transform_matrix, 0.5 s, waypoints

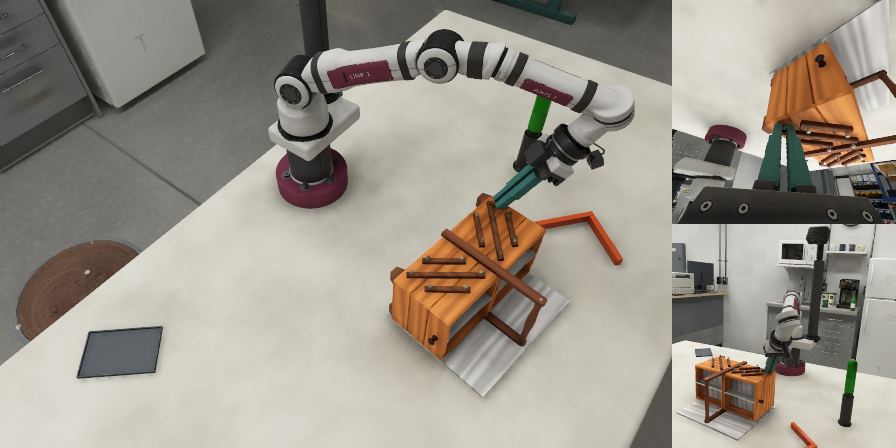R 435 68 168, -41 -39 -83, 68 -73 1, 6. Camera 645 -603 921, -44 45 -78, 77 64 -6
matrix: 0.610 0.679 -0.408 0.435 0.558 -0.734 -0.386 0.068 -0.562 0.008 -0.827 0.168; gripper: 0.006

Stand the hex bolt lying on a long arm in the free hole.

matrix: 0.556 0.730 -0.397 0.434 0.688 -0.672 -0.273 0.064 -0.466 -0.121 -0.876 0.193; gripper: 0.005
